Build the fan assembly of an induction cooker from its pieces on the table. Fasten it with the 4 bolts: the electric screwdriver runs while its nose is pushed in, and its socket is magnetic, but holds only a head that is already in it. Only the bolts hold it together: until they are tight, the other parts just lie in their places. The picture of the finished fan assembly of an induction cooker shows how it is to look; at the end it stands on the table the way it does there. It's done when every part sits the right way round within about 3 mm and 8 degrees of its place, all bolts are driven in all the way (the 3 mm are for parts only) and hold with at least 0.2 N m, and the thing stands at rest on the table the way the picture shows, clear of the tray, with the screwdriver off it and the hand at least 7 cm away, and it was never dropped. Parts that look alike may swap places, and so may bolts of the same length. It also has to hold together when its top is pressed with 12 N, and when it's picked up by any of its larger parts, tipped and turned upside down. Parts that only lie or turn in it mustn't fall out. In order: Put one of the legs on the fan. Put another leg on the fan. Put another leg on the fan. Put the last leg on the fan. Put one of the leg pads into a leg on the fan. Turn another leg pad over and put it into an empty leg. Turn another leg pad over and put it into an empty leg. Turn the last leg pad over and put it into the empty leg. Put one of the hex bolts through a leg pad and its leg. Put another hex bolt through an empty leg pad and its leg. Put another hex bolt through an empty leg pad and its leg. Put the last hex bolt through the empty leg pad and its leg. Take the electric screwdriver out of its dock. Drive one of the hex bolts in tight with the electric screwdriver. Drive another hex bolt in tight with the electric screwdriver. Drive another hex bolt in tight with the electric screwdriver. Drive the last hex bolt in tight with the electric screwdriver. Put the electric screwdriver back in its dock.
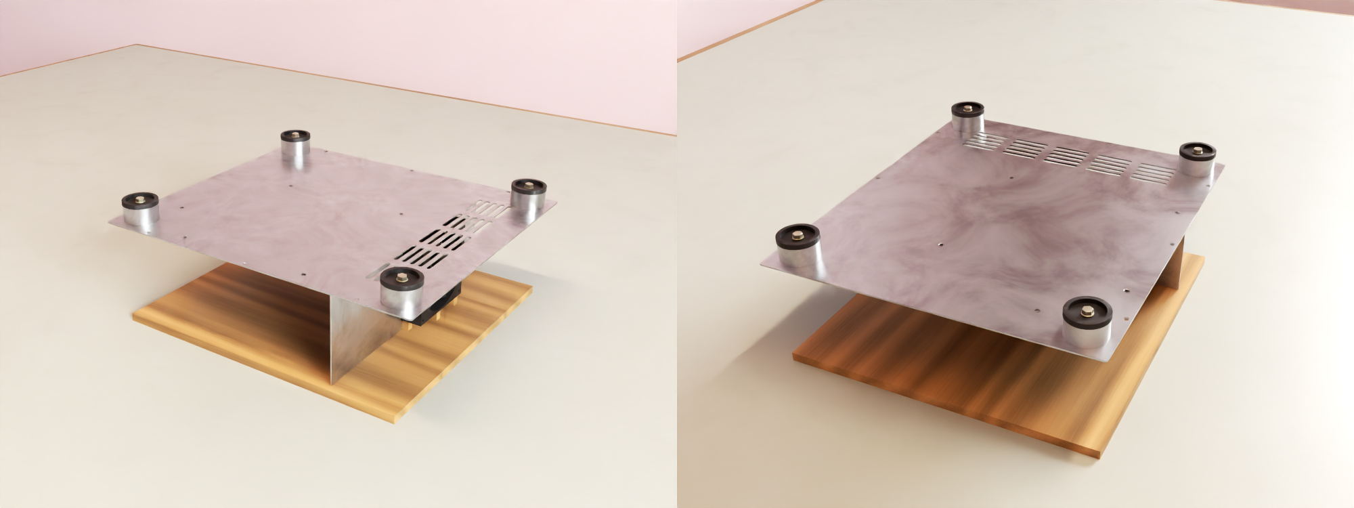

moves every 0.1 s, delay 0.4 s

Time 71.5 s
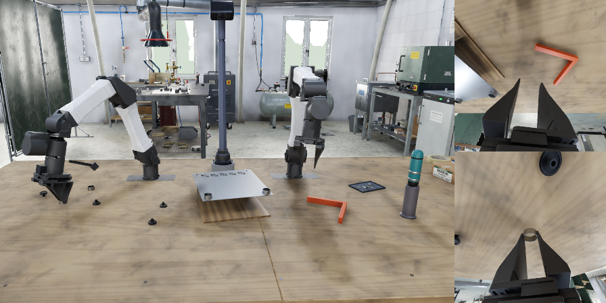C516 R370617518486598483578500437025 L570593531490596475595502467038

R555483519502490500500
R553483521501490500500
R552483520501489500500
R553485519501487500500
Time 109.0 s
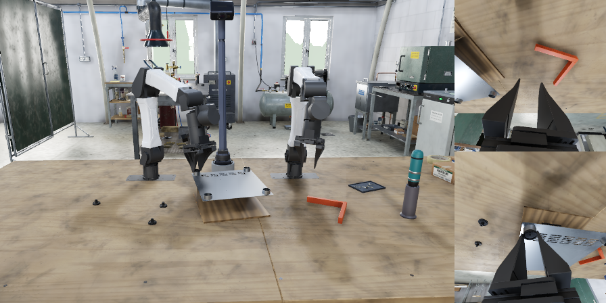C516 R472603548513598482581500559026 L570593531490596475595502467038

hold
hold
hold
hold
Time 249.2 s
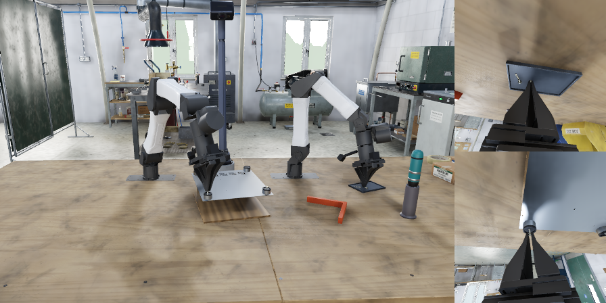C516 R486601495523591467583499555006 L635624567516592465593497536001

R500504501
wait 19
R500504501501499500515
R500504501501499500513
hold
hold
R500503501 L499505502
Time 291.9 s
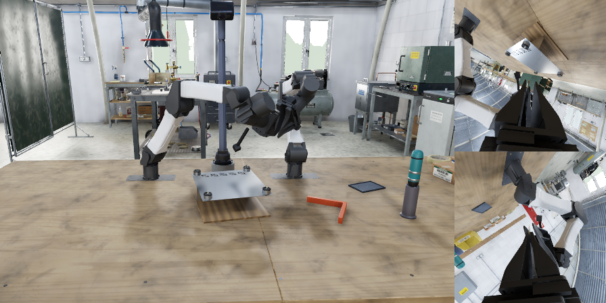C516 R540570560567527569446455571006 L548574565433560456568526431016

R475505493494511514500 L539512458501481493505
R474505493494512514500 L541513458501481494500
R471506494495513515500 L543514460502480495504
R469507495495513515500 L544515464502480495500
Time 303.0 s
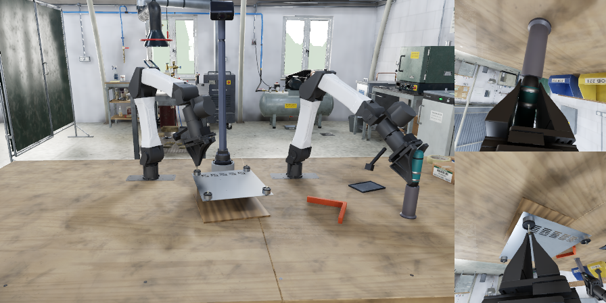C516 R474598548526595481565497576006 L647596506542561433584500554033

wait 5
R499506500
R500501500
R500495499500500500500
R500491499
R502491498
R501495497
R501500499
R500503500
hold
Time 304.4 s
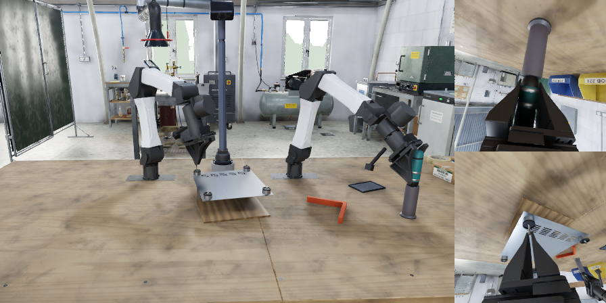C516 R473596548525595482565497576006 L647596506542561433584500554033

R499504500
R500504501
R500504501
R499504500
R499504500
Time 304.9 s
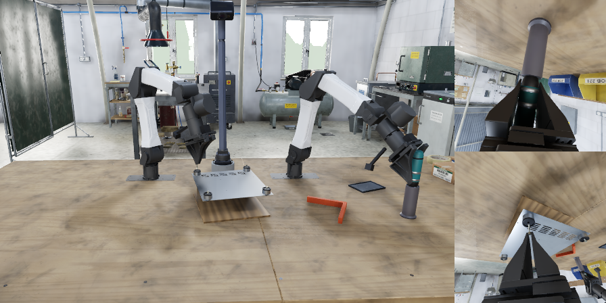C516 R474597548526595481565497576006 L647596506542561433584500554033

R500504500
R500503500
R500503500500501500500
hold
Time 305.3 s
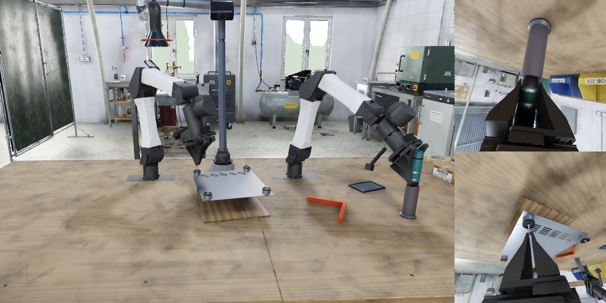C516 R473598548526595481565497576006 L647596506542561433584500554033

R499504500
hold
hold
hold
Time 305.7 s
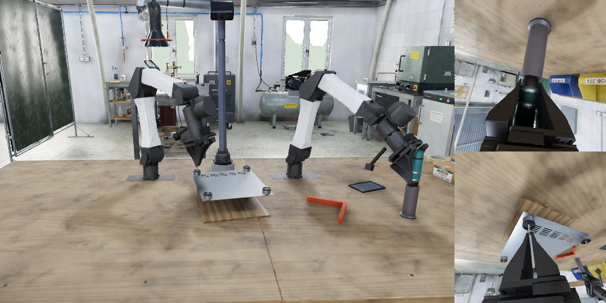C516 R474598548526595481565497576006 L647596506542561433584500554033

hold
hold
hold
hold
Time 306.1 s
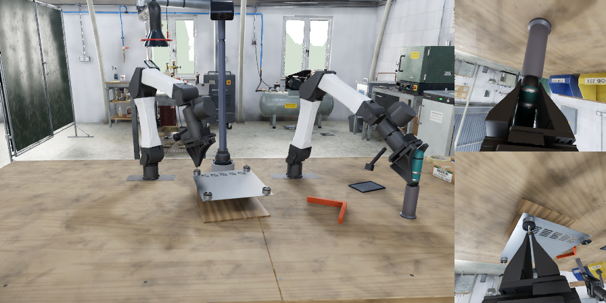C516 R474599548526595481565497576006 L647596506542561433584500554033

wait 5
R500502500500500500500
R499504500
R499506500500499501500
R499507500
R499506499
R499506500
R499506501
R499506501
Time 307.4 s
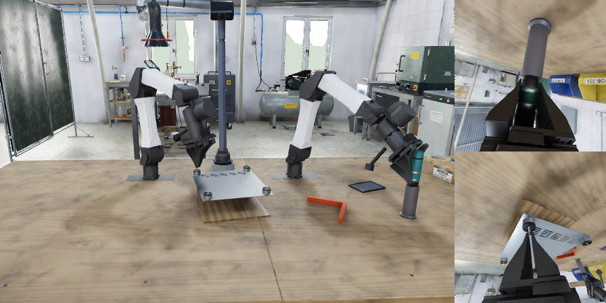C516 R474600548525595481565497576006 L647596506542561433584500554033

R499505500500500500500
hold
R499504501
hold
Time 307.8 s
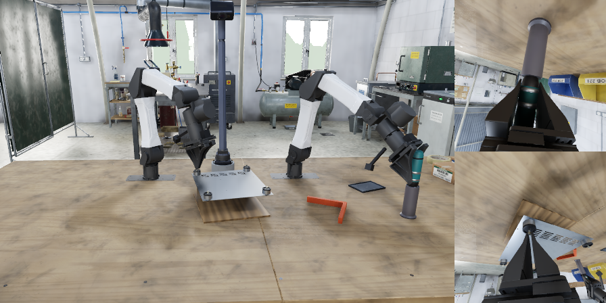C516 R473601548525595481565498576006 L647596506542561433584500554033

hold
hold
hold
hold
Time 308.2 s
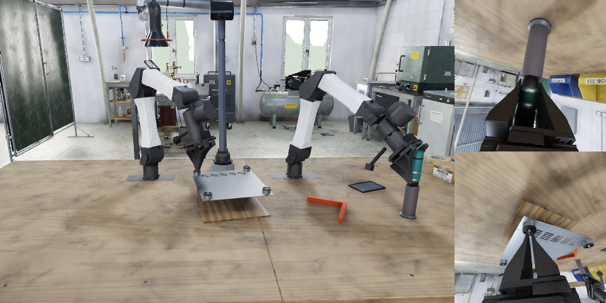C516 R474602548526595481565498576006 L647596506542561433584500554033

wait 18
R499503501500500500514
R499503501500500500512
hold
hold
R499501501 L501497498
R498496500 L502485496497500498500
R498490500 L504472494495500496500
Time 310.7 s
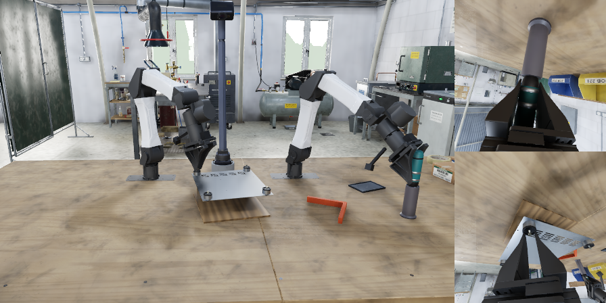C516 R474602548526595481565498576018 L647596506542561433584500554033

R499485498499501499500 L505460492493500495500
R499482494498502498500 L507447490491500493500
R491483489498506499500 L507435490
R482485485499511499500 L506427491491500492500
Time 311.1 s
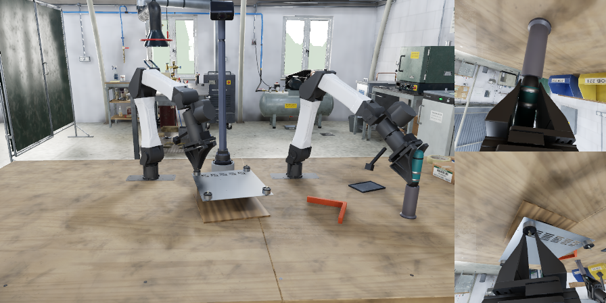C516 R473601548525595482565498576018 L647595506542561433585500553033

R472491482500516500500 L506426491
R465495480500518500500 L506430491492500493500
R462496481500519500500 L502432491493501494500
R461497483499520500500 L495434489492502494500
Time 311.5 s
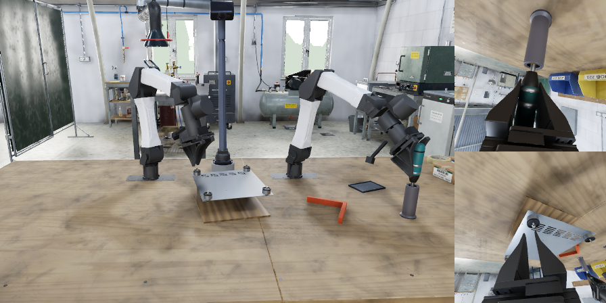C516 R470596545524595479570498571018 L647586505542562434584500553033

R459499487500520501500 L481442485491505494500
R458500490501520501500 L464455482492509495500
R458500492501520500500 L450466482494512496500
R458500495500520500500 L443469482493513496500
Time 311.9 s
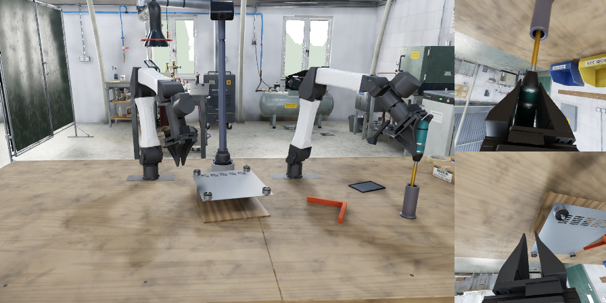C516 R456595537518595473586498551018 L646568505542560433585500553033

R459501498500519500500 L440468485491513496500
R461501500501518500500 L439469488491513496500
R465500502501517500500 L439471492491514497500
R470500504501515500500 L440475495492514497500
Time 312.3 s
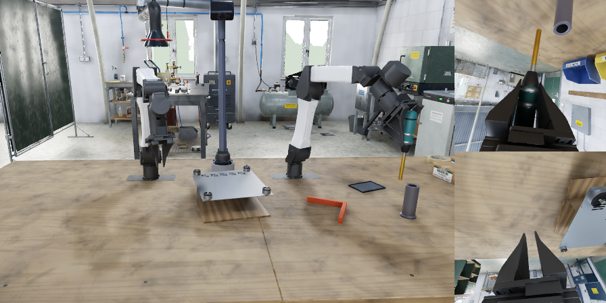C516 R440595532510595469596499527018 L628564499531562428592500540033

R476500505500512500500 L440477499492514498500
R481501505500509500500 L440477501492514499500
R484501505501508500500 L439477505492515499500
R487501504501507500500 L439478509492515499500
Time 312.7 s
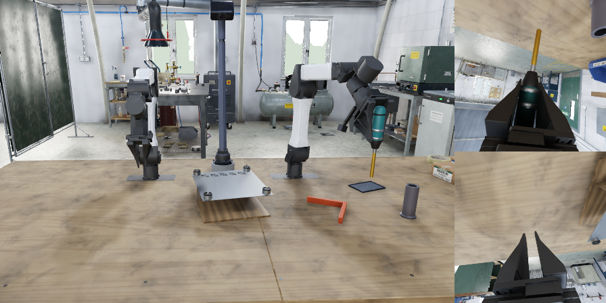C516 R428595532503595468600499507018 L606561497519561423597501524033

R492500504 L440479513492515500500
L442480517492515500500
L442481520492516501500
L442482523492516501500
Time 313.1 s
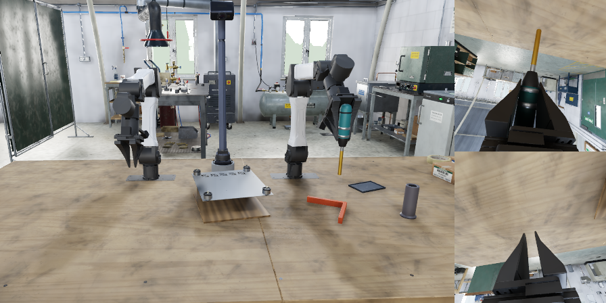C516 R420595532499595468600499494018 L579560501500561421600501501033

L445482527492516502500
L446484532492517502500
L449485536492517503500
L452486538493518503500
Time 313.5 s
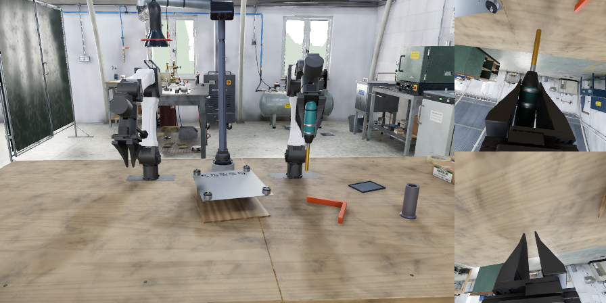C516 R420595533499595468600499493018 L557560510483561423598502480033

L455487541493518503500
L459489543494518504500
L463490546494518505500
L467491546494518505500
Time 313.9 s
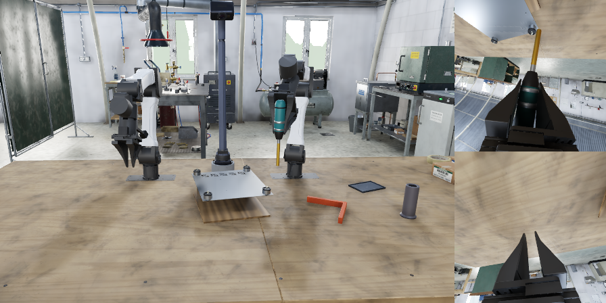C516 R420595533499595468600499493018 L537560525464560429590503456033

L472491543494517505500
L478492537495514505500
L484494526495510506500
L488497515495507506500
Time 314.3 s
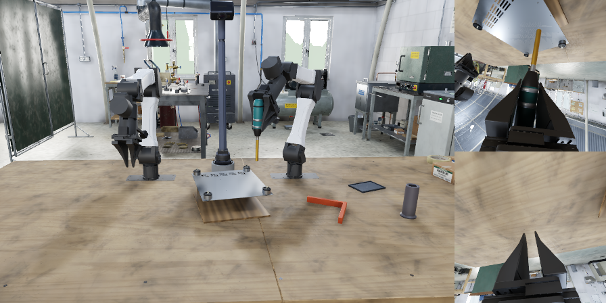C516 R420595533499595468600499493018 L525562542448560439578503437033

L491499505
L492497499
L492491496494500507500
hold
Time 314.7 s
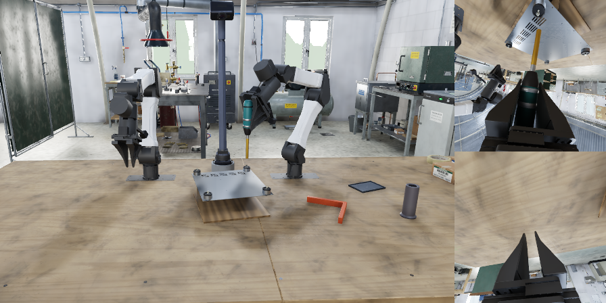C516 R420595533499595468600499493018 L518566558437560450564504423033

hold
hold
hold
hold
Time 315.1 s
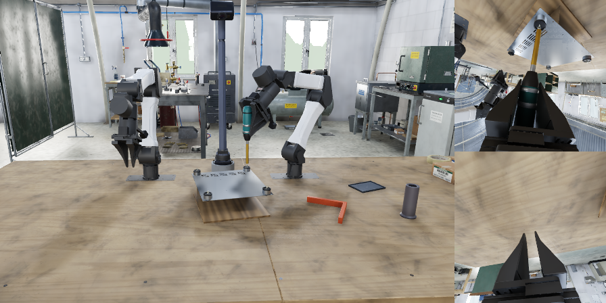C516 R420595533499595468600499493018 L518570559437561451564503423033

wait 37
L492483493
L491485493495499507500
L491486493
L491487493
L491487493
L492486493495500506500
L492485493
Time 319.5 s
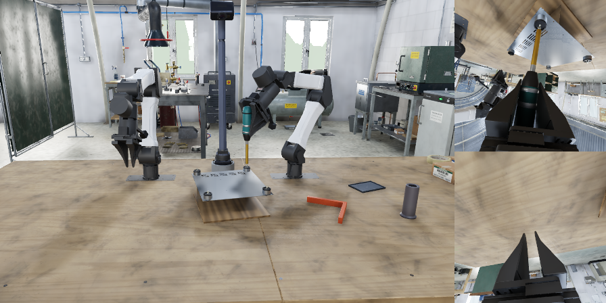C516 R420595533499595468600499493018 L518570559438561451564504423033

L491486494
L492486494
L494487494495501505500
hold
hold
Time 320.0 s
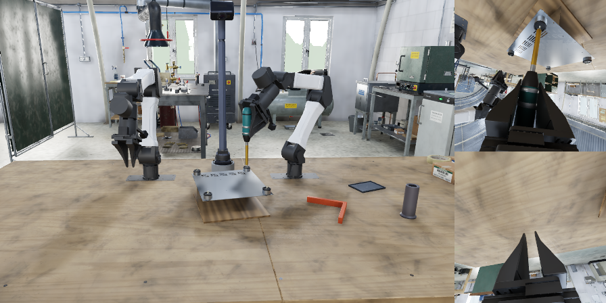C516 R420595533499595468600499493018 L518571559438561451564504423033

L494486495495500505500
hold
hold
hold
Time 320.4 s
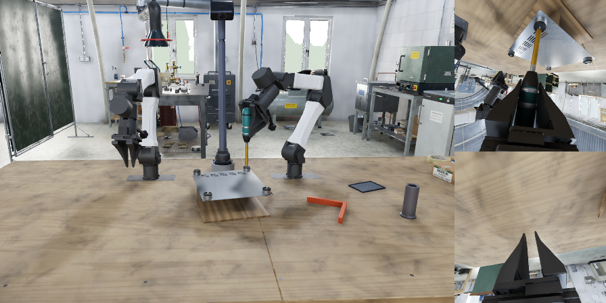C516 R420595533499595468600499493018 L518572559438561452563503423033

hold
hold
hold
hold
hold
